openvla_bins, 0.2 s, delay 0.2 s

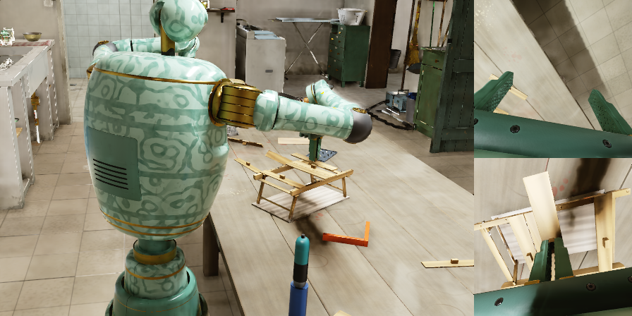R 254 -5 1698, -3 94 34, -75 20 -63, 7. L -187 -224 1944, -2 94 34, -83 -21 52, 110. Base. Camera 1507, 2 -94 -34

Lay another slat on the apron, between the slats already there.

118 134 141 128 128 128 0 128 128 128 128 128 128 255 128 128 128
